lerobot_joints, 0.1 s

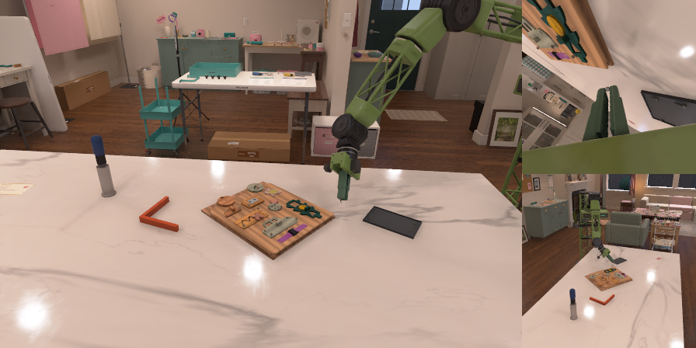R joints 4 75 72 86 39 -10, 1133 84 54, 43 60 -67, -76 -17 -63, 6. Torso joints 816. Base. Camera 1682 812 593, -32 -83 -45, -93 36 0
{"j1.pos": 3.6, "j2.pos": 74.7, "j3.pos": 71.6, "j4.pos": 85.8, "j5.pos": 39.2, "j6.pos": -10.3, "grip.pos": 6, "t1.pos": 815.6, "forward.pos": 0.0, "left.pos": 0.0, "turn_left.pos": 0.0}

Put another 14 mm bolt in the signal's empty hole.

{"j1.pos": 3.8, "j2.pos": 75.3, "j3.pos": 66.3, "j4.pos": 72.6, "j5.pos": 37.2, "j6.pos": -13.4, "grip.pos": 0, "t1.pos": 815.6, "forward.pos": 0.1, "left.pos": -0.1, "turn_left.pos": 0.0}
